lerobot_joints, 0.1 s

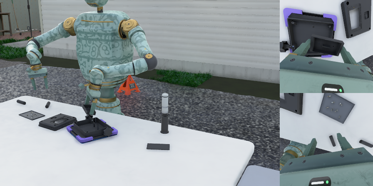R joints 43 61 -60 119 98 -98 54, 356 -266 165, -3 13 -99, 46 -88 -12, 68. L joints 50 49 -70 104 85 -79 40, 436 195 128, 13 -25 -96, -58 -81 13, 95. Torso joints 408. Base. Camera 1780 1328 742, -82 -49 -29, -51 86 -1
{"right_j1.pos": 42.9, "right_j2.pos": 61.3, "right_j3.pos": -60.0, "right_j4.pos": 119.0, "right_j5.pos": 97.9, "right_j6.pos": -97.9, "right_j7.pos": 53.8, "right_grip.pos": 62, "left_j1.pos": 50.3, "left_j2.pos": 48.6, "left_j3.pos": -70.2, "left_j4.pos": 104.4, "left_j5.pos": 84.8, "left_j6.pos": -78.9, "left_j7.pos": 39.6, "left_grip.pos": 86, "t1.pos": 407.6, "forward.pos": 0.0, "left.pos": 0.0, "turn_left.pos": 0.0}

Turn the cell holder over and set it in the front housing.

{"right_j1.pos": 44.5, "right_j2.pos": 60.9, "right_j3.pos": -62.7, "right_j4.pos": 120.7, "right_j5.pos": 95.0, "right_j6.pos": -103.9, "right_j7.pos": 57.9, "right_grip.pos": 62, "left_j1.pos": 55.1, "left_j2.pos": 44.0, "left_j3.pos": -75.1, "left_j4.pos": 96.5, "left_j5.pos": 89.0, "left_j6.pos": -92.3, "left_j7.pos": 50.5, "left_grip.pos": 81, "t1.pos": 407.6, "forward.pos": 0.0, "left.pos": -0.2, "turn_left.pos": 0.0}
